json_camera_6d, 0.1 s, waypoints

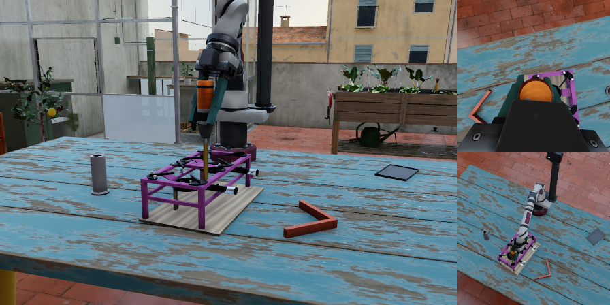R -54 -70 792, -25 96 -13, -83 -14 53, 34. Camera 364, 1 -97 -24
{"arm": {"position": [-0.054, -0.070, 0.792], "rotation": [-0.494, -0.244, -0.835, -0.833, -0.143, 0.535], "gripper": 0.034}}

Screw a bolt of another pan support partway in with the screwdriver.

{"arm": {"position": [-0.054, -0.071, 0.790], "rotation": [-0.493, -0.245, -0.835, -0.833, -0.144, 0.534], "gripper": 0.000}}
